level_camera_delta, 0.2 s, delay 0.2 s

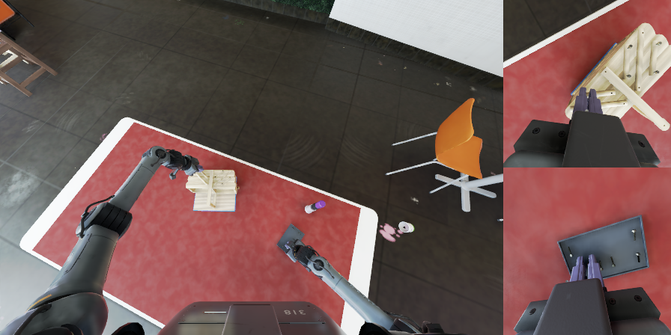R 208 1032 -67, -16 98 16, 71 0 70, 10. L -286 871 330, 27 95 16, 50 0 -87, 6. Base. Head 0 69. Camera 1050, 0 93 36, 100 0 0

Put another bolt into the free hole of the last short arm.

R501502499500500500497 L501503499500500500494 B500500500 E501500
